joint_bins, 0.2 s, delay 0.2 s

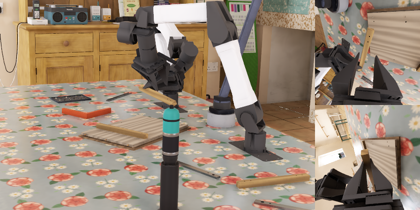R joints 84 -44 158 25 140 -50, 229 -148 116, 81 34 -48, -43 -20 -88, 14. L joints 50 22 73 79 61 -22, 233 -13 153, -31 -37 -87, 89 19 -40, 40. Camera 938 1542 473, -40 -89 -22, -92 40 2

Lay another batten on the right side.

129 128 129 124 131 128 14 128 128 128 128 128 128 135
